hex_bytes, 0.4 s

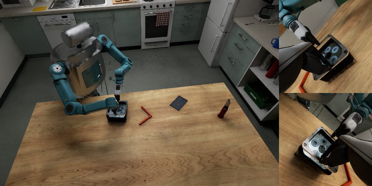R -213 1024 719, 1 99 -15, 6 15 99, 0, tips 16 40 125, 17 54 126, 7 45 63. L -205 1045 861, 0 99 -15, 6 15 99, 0, tips 15 -39 124, 16 -53 126, 6 -45 63. Base. Camera 1902, -2 75 67, 100 3 0

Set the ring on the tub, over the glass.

7FC7BD82F7D680D7FEFFF8008008008008008008008008008027B681E7D681080AFFF800800800800800800800800800800800800
